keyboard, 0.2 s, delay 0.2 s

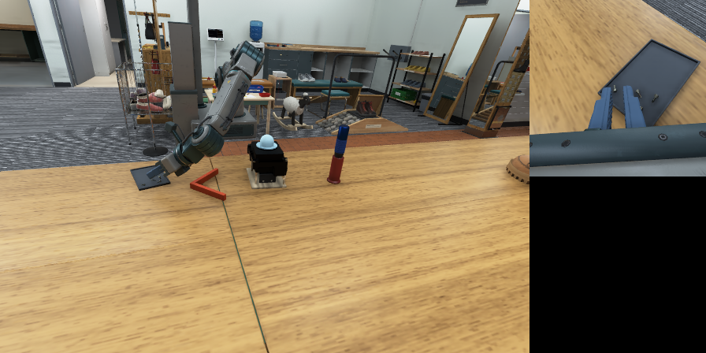R -319 407 748, -80 58 16, 22 3 97, 13. Base. Camera 458, 3 47 88, 100 -6 0

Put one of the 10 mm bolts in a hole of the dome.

> a2 f3 s1 j1
